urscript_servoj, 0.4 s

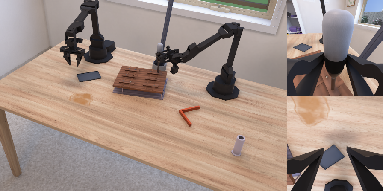R joints 11 8 93 0 79 0, 448 -396 156, 0 0 -100, 19 -98 0, 48. L joints 55 -2 127 96 54 58, 158 46 207, -35 -90 -26, -93 37 0, 36. Camera 1721 614 1085, -74 -31 -59, -42 91 4
servoj([0.1910, 0.1407, 1.6220, -0.0031, 1.3817, 0.0028]) # right
rq_move(69) # right
servoj([0.9562, -0.0395, 2.2138, 1.6803, 0.9482, 1.0051]) # left
rq_move(116) # left

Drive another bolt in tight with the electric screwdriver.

rq_move(70) # right
servoj([0.9522, -0.0376, 2.2146, 1.6803, 0.9571, 1.0022]) # left
rq_move(155) # left
